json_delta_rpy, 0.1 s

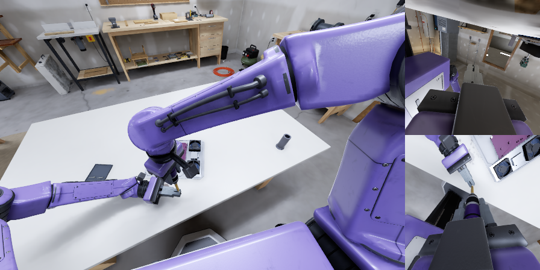R 326 33 260, 0 0 -100, 77 -64 0, 32. L 328 40 89, -33 -94 0, 94 -33 0, 2. Base. Camera 127 -17 659, 64 -15 -75, -22 -97 0

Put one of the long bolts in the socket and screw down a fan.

{"right": {"grip": 0.00}, "left": {"position": {"x": 0.0, "y": 0.6, "z": 2.0}, "grip": 0.05}}
